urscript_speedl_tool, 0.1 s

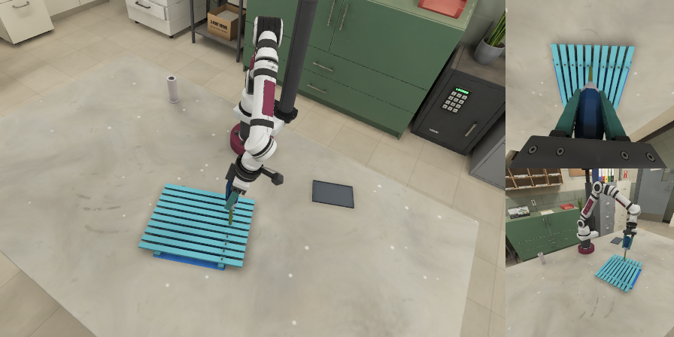R 2 737 519, -24 97 6, -23 0 -97, 34. Camera 902, 7 75 65, 100 -9 0

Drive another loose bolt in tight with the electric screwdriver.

speedl(in_tool([0.007, 0.080, -0.002, 0.00, 0.00, 0.00]), a=5)
rq_move(255)
